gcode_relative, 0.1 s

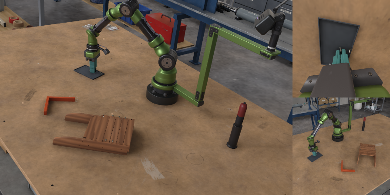R 175 -395 776, -3 4 -100, -81 -59 0, 6. Camera 1159 1131 1696, -59 -63 -51, -77 62 11

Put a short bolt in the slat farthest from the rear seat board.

G91 G1 X-0.3 Y-1.1 Z17.0 A1.0 B0.6 C2.0 S0.0
